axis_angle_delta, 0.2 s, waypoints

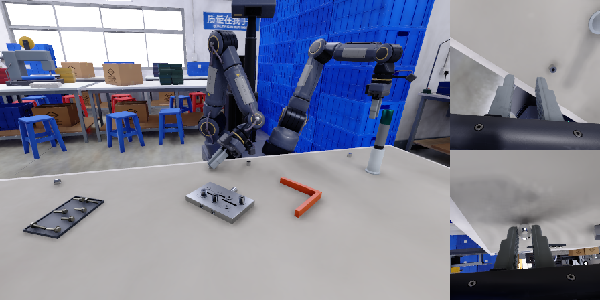R 324 -248 20, 21 -76 -62, 96 27 0, 15. L 332 401 172, 1 0 -100, 50 -86 1, 25. Base. Camera 1078 -380 369, -91 21 -36, 23 97 0

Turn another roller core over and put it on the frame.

right position: -0.1 0.0 -0.5; rotation: 0.81 0.43 -0.39 0.2; gripper: 0.9
base: 0.0 0.0 0.0
